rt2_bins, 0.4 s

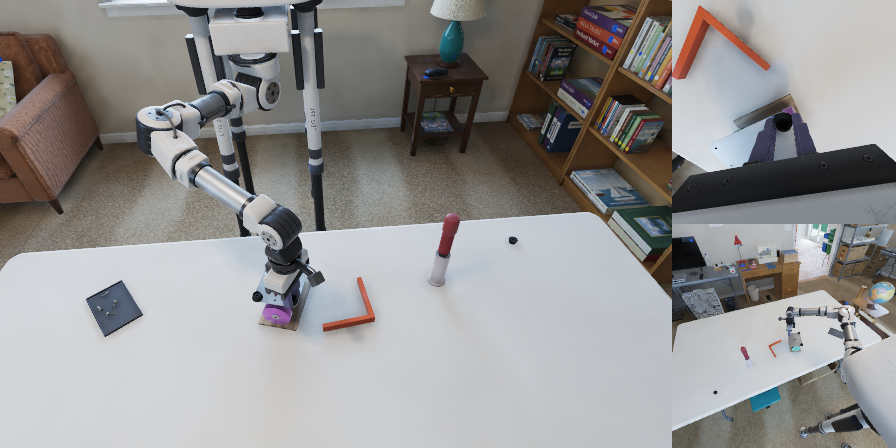R 789 68 113, 0 1 -100, 87 -50 -1, 24. Base. Camera 1331 127 851, -72 6 -69, 9 100 -1

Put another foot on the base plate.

0 127 127 126 128 128 128 255 128 128 128
